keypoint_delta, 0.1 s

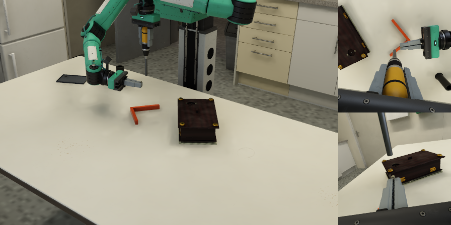R -122 724 1689, 95 9 -29, -29 1 -96, 2. L -90 534 1680, -2 100 -2, -80 0 60, 30. Base. Camera 860, 0 45 89, 100 -1 0

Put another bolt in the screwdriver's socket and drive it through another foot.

R499499500499500496502500504 L479510502507499493491499505 B500500500
